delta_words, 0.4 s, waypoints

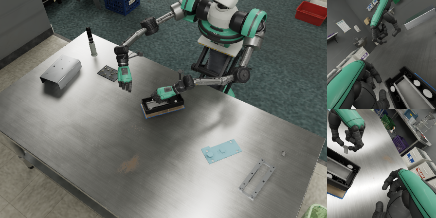R -205 1194 1130, -2 100 -6, 20 -5 -98, 16, tips 17 25 106, 17 69 108, 7 44 74, -10 40 66, -22 39 60. L -38 1231 1069, -34 94 0, 93 34 16, 7, tips 17 -31 106, 18 -63 108, 7 -43 69, -10 -41 62, -22 -40 56. Base. Camera 1349, 0 77 63, 100 1 0

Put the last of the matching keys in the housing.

R left 11 down 15 away 4 tipleft 1 close 1t500500500i500500500m500500500r500500500l500500500 L left 4 down 28 away 3 tipaway 4 ccw 8 tipright 1 close 3t500498500i500502498m500500500r500500500l500500500 B500500500
